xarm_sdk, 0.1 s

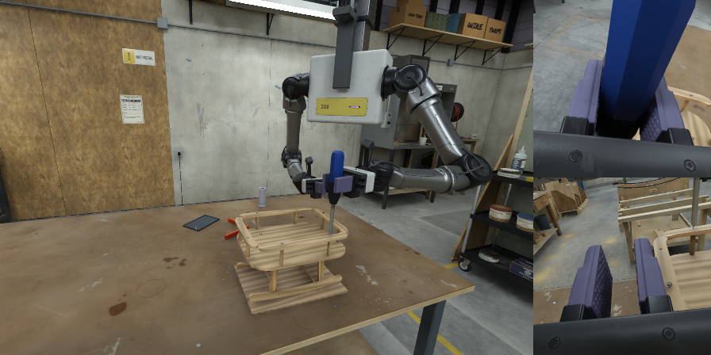R 310 46 261, 60 78 17, 79 -61 0, 22. L 538 133 347, 88 -47 -1, -47 -88 0, 32. Base. Camera 1154 319 519, -82 -51 -25, -54 84 3
right.set_servo_cartesian([310.0, 45.8, 261.4, 1.4, -80.3, -128.8])
right.set_gripper_position(202)
left.set_servo_cartesian([537.8, 133.1, 347.3, 176.8, -89.3, -24.8])
left.set_gripper_position(287)
base.move(0.0, 0.0, 0.0)

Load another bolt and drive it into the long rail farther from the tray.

right.set_servo_cartesian([310.5, 46.0, 261.7, 1.5, -80.3, -128.9])
left.set_servo_cartesian([539.2, 133.6, 349.4, 182.9, -89.3, -31.0])
left.set_gripper_position(180)
base.move(0.0, -0.1, 0.0)
